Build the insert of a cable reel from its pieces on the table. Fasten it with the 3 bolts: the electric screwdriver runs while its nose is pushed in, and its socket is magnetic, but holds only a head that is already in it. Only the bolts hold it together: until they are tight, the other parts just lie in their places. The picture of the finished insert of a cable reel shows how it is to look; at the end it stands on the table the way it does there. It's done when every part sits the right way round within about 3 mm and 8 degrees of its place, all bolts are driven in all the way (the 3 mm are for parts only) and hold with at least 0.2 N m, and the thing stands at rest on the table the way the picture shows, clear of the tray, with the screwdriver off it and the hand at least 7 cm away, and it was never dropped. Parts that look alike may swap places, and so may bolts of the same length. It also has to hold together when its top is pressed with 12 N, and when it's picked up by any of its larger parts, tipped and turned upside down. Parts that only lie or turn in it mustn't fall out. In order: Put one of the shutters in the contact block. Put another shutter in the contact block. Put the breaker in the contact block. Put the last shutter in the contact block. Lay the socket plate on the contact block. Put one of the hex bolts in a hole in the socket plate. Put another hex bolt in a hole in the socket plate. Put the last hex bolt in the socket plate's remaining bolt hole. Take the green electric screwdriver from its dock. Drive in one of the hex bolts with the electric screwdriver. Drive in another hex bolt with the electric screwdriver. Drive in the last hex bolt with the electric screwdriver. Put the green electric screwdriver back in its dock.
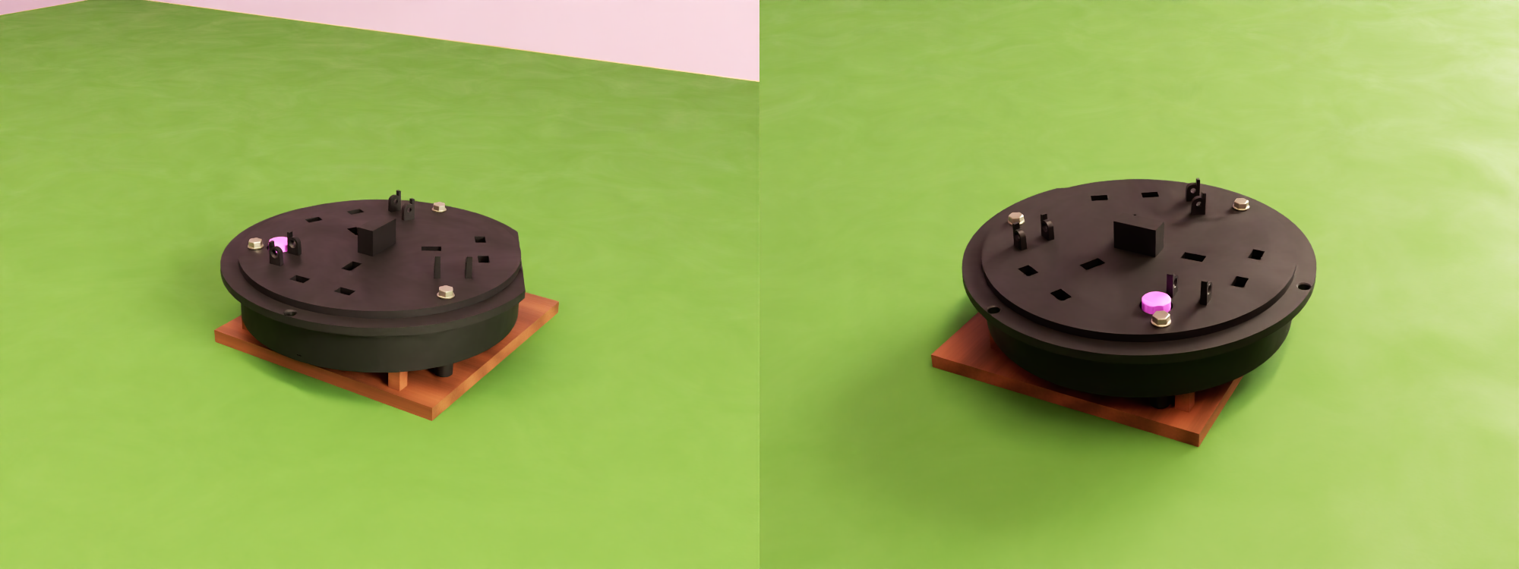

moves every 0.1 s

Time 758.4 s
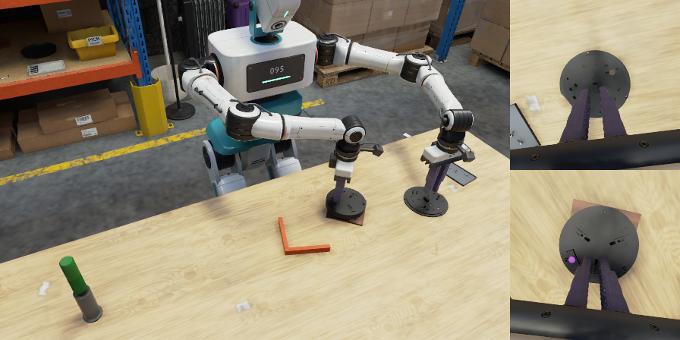C541 R566724473499600502473502404015e492646466 L640721478500600500406500465017e634651553

R499493499 L499512500
R496487500 L499515500
R490484501 L500515500
R480484502 L500513501
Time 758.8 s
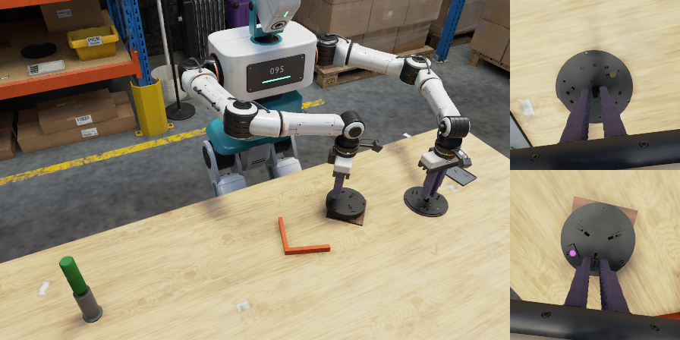C541 R563719473499600502473501404015e490643465 L640727478500600500406500465017e634653553

R469486503 L500510500
R461489503 L500508500
R455491503 L500506500
R451492504
